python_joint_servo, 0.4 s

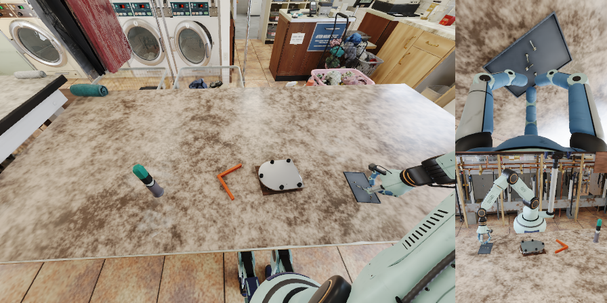R joints 56 30 104 35 36 -13, 310 -419 34, 23 -3 -97, 34 -93 11, 15, tips 0 -16 132, 13 8 132, -14 8 133. Torso joints 155. Base. Camera 57 207 639, 62 -3 -78, -4 -100 0
arm.servo_j([0.981, 0.526, 1.807, 0.605, 0.620, -0.234])
arm.gripper.move(0.015)
arm.move_thumb(0.000, -0.016, 0.132)
arm.move_index(0.013, 0.008, 0.132)
arm.move_middle(-0.014, 0.008, 0.133)
torso.move(0.155)
base.move(0.000, 0.000, 0.000)

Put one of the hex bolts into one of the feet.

arm.servo_j([1.009, 0.519, 1.848, 0.754, 0.589, -0.397])
